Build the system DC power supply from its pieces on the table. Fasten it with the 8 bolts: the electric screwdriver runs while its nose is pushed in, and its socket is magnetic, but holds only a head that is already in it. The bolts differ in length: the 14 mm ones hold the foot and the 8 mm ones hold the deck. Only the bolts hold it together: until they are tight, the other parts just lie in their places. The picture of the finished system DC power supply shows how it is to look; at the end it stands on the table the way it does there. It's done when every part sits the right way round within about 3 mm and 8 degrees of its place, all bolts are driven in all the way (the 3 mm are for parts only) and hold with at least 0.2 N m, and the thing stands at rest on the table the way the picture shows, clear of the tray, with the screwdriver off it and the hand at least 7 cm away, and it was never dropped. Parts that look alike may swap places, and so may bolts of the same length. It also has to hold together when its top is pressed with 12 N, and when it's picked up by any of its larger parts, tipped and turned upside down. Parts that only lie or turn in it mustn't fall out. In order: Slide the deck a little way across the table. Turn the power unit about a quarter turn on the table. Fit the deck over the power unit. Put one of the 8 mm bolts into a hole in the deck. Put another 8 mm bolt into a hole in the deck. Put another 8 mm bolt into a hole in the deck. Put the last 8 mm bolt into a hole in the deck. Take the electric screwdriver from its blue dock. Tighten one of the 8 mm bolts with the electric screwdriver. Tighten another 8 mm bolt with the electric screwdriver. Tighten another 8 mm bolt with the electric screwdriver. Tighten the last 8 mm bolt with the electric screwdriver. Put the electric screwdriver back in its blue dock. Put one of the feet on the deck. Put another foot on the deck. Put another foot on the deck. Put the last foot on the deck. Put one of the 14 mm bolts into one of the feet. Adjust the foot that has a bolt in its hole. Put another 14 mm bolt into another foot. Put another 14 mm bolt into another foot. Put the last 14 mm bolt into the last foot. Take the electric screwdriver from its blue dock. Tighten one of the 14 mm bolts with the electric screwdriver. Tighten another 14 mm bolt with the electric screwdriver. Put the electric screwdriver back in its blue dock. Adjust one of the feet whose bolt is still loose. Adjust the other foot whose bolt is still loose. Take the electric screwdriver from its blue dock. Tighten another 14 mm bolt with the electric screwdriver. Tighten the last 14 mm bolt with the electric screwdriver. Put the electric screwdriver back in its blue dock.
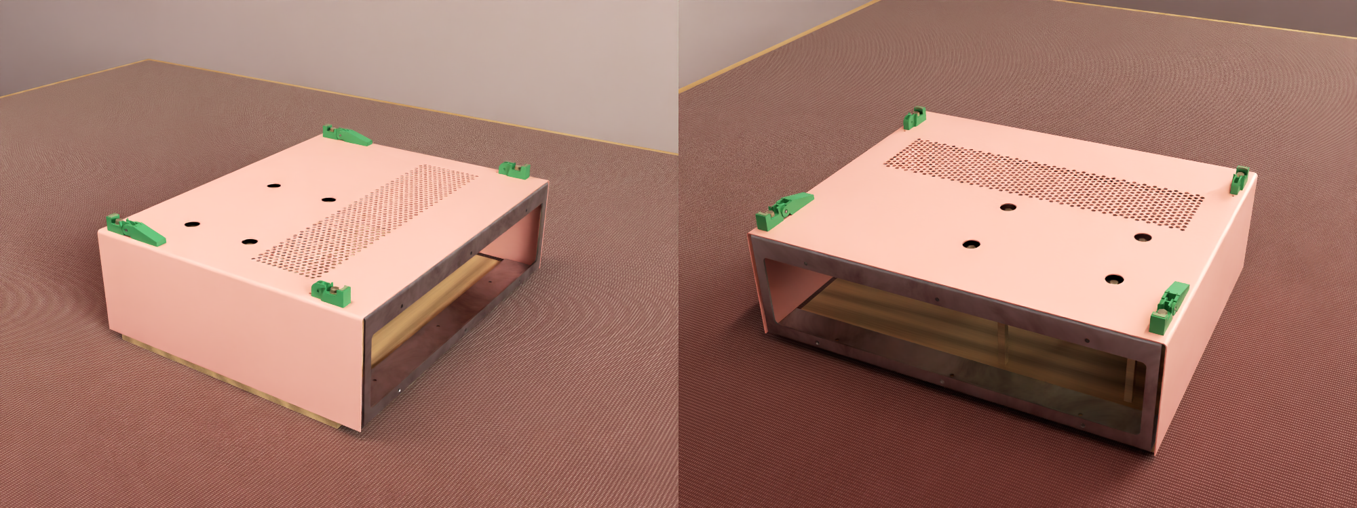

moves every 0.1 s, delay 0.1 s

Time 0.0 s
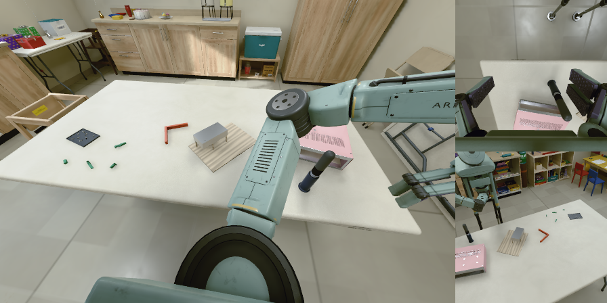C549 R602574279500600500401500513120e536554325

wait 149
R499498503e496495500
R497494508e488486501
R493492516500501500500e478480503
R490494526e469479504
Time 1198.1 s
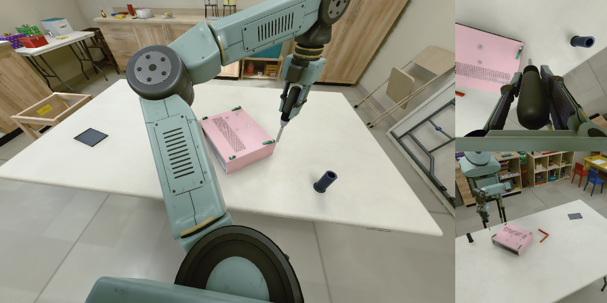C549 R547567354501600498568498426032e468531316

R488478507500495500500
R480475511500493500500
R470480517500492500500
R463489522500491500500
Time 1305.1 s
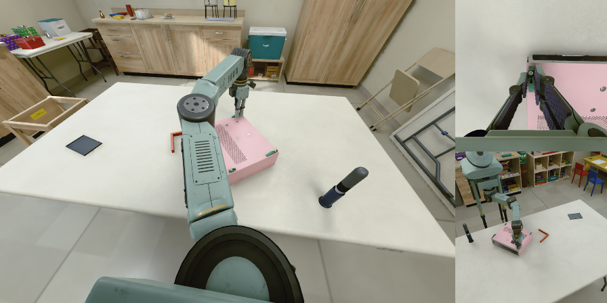C549 R511612414500600499548500412019e478560331

R500500500500500500504
R500496500
R500491500500500500504
R501489500
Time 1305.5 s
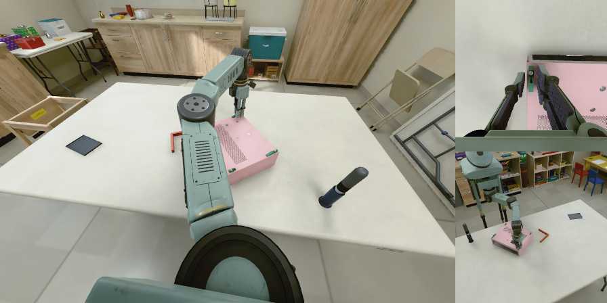C549 R511611414500600500548500412023e478559330

R501490500
R500493500
hold
hold
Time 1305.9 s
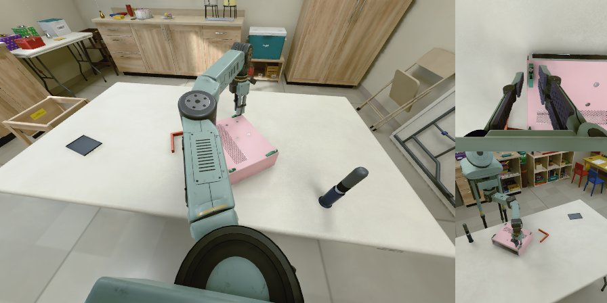C549 R511607414500600500548500412026e479558330

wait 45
R500498500
R500495500
R500490500
R500486500
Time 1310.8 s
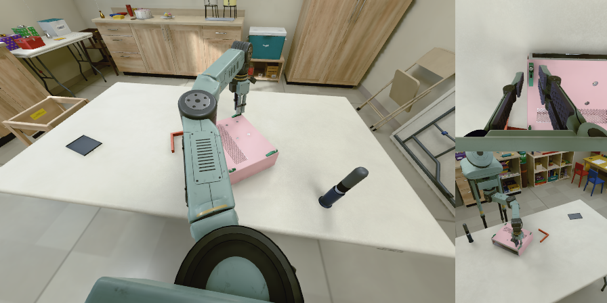C549 R511606414500600499548500412026e479556330

R500485499
R500488499
R500493500
R500497500
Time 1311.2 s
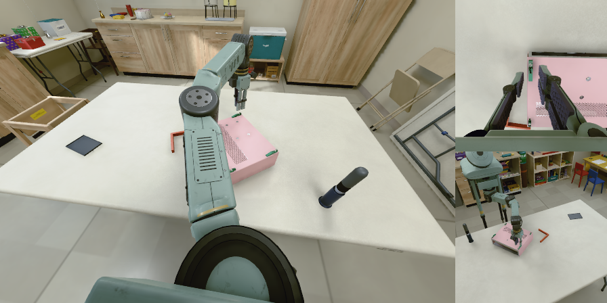C549 R511600414500600500548500412026e481554330

hold
hold
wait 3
B499502500
B498507500
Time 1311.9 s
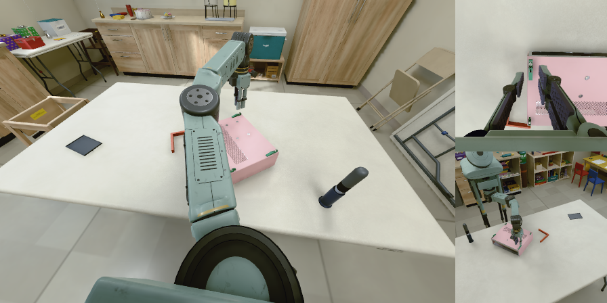C549 R511600414500600499548500412026e480554330

B497513500
B495519500
B493525500
R500499500 B492530500
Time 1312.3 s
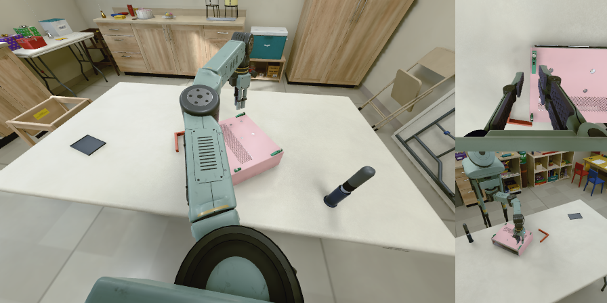C549 R511600414500600499548500412026e480554330

B491533500
B490537500
B490539500
B490540500
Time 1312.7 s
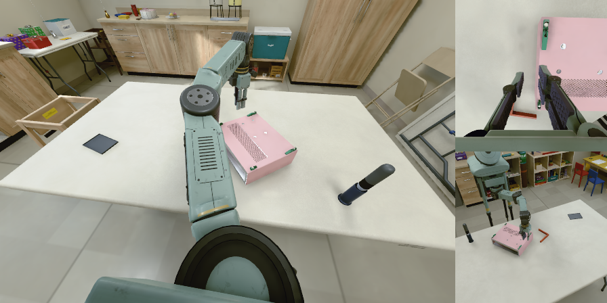C549 R511599414500600500548500412026e481554330

B489540500
B489540500
B490538500
B491536500
